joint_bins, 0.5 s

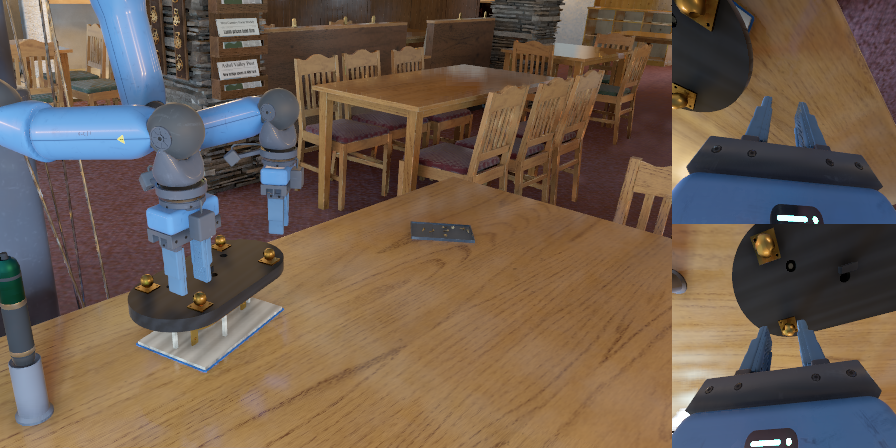R joints -28 39 59 2 -97 15, 587 60 148, -1 3 -100, -22 97 3, 38. L joints 19 6 104 0 -109 21, 444 340 117, 1 -1 -100, -64 77 -1, 34. Torso joints 724. Base. Camera 1306 -345 573, -66 65 -38, 69 72 3

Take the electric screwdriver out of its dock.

154 73 219 166 117 204 110 128 128 128 128 128 128 92 128 128 128 128
